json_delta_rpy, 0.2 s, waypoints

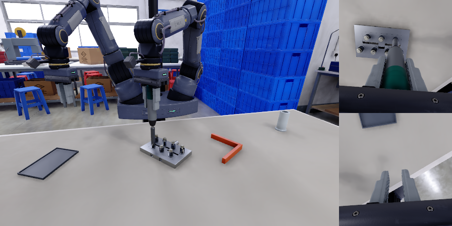R 332 -400 174, 0 -1 -100, -50 -87 1, 20. L 492 -94 183, 1 0 -100, -78 -63 0, 31. Base. Camera 1046 -164 369, -91 22 -36, 23 97 0

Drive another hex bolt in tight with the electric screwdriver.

{"right": {"position": {"x": -0.1, "y": 0.0, "z": 0.2}, "rotation": {"roll": -0.1, "pitch": 0.0, "yaw": 0.0}}, "left": {"position": {"x": -2.3, "y": 0.3, "z": 20.0}, "rotation": {"roll": 0.1, "pitch": 0.1, "yaw": 0.0}, "grip": 0.00}, "base": {"forward": -0.1, "left": -0.1, "turn_left": 0.0}}
